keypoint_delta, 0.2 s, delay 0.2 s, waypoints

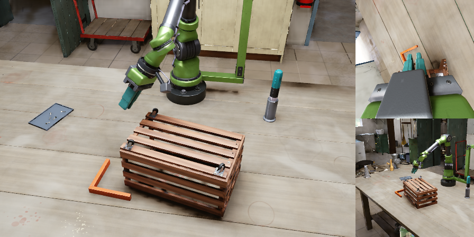R -165 601 858, -54 83 -13, 41 40 82, 11. Camera 805, -1 61 79, 100 1 0

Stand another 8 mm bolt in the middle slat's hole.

R406505551518515511529514504
